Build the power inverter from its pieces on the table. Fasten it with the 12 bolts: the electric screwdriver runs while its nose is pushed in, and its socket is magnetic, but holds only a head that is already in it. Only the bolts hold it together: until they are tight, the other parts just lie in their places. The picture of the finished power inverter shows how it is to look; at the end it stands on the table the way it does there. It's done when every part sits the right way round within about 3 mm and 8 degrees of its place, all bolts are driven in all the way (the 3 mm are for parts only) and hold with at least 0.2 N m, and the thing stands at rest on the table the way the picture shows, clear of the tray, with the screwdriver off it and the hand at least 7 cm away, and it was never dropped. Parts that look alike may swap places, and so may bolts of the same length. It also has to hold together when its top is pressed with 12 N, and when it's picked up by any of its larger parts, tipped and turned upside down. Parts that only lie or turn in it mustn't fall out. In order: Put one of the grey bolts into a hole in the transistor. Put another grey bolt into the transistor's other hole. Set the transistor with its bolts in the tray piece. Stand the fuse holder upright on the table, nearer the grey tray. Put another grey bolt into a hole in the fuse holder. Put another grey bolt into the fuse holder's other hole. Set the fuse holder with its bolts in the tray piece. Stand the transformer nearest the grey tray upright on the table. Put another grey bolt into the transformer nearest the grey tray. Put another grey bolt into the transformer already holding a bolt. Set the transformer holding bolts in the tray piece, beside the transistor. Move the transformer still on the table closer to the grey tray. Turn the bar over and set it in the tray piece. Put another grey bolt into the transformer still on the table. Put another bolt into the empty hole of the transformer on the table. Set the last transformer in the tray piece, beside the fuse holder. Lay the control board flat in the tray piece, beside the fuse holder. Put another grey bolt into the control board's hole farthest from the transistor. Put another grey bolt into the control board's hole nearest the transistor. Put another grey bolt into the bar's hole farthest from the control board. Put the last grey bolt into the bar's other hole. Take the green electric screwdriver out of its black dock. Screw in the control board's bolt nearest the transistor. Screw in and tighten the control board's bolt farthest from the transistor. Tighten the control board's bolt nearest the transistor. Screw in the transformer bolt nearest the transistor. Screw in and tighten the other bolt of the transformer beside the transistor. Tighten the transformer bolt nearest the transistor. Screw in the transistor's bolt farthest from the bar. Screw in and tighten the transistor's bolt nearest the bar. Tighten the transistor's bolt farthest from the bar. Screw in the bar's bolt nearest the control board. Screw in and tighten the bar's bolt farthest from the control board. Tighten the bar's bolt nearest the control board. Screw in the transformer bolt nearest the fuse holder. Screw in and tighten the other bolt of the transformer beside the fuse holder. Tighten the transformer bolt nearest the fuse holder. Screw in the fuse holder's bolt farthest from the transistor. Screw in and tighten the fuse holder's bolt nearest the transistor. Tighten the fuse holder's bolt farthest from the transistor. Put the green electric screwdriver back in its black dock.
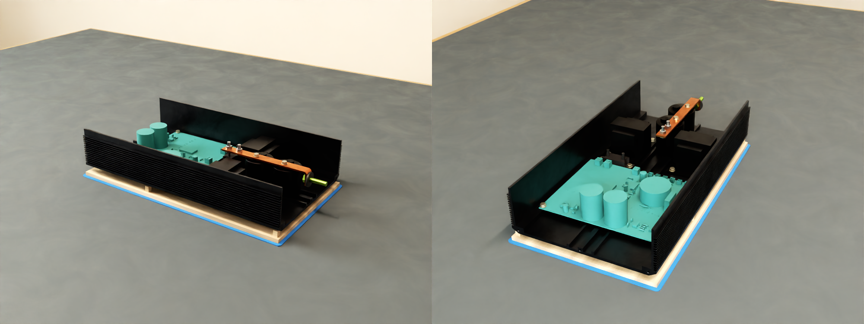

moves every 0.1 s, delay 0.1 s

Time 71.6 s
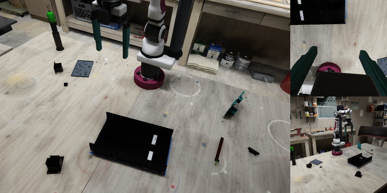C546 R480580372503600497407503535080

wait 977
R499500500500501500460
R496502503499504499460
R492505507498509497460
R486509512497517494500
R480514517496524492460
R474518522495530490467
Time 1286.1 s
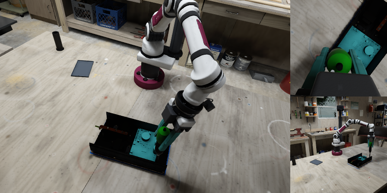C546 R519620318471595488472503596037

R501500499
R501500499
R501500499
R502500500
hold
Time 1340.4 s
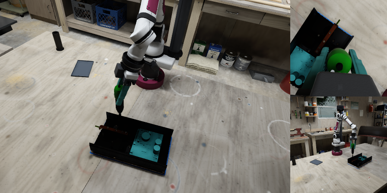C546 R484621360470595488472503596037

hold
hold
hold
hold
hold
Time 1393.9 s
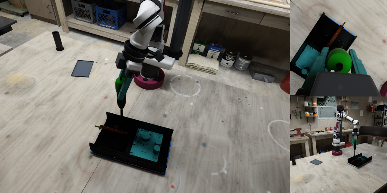C546 R483610355472595488473504596037

R482518504498500497500
R489515504498500497500
R495510503498500498500
R498506502
R499503501500500499500
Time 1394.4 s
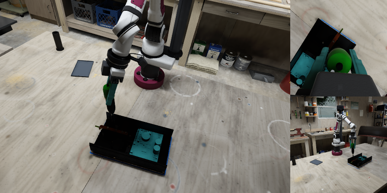C546 R476618357476596485473509596037

R500502500
hold
hold
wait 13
R500500500
R500501499
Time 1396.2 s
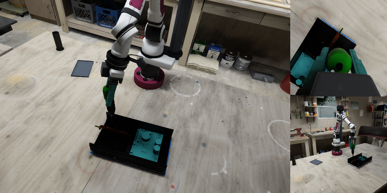C546 R475619357477596485473509596037

R500502499
R500501500
R500501501
R500501500
R501502500
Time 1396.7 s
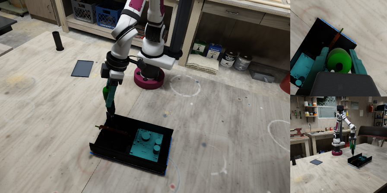C546 R475620356477596485473509596037

hold
R500503500
R501504500
R503503499501500501500
R504502498501500503500
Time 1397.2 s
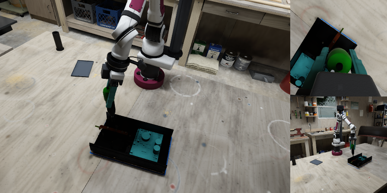C546 R476621356476596485473508596037

R505501497502500503500
R505501497502500502500
R504501497501500502500
R504501498501500502500
R503502498
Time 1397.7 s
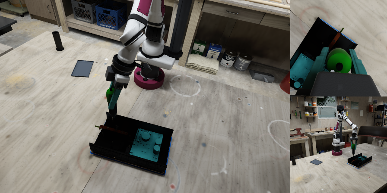C546 R478621355471595489473503596037

R501503499
R501504500
R501504500
hold
hold
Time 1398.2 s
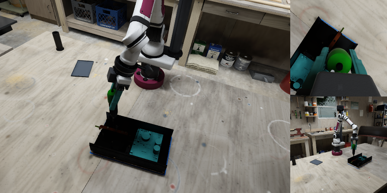C546 R479621355470595489473503596037

hold
hold
hold
hold
hold
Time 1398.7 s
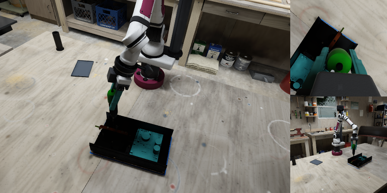C546 R479621355470595489473503596037

hold
hold
hold
hold
hold
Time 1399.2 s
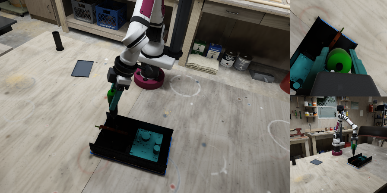C546 R479621355470595489473503596037

hold
hold
hold
hold
hold
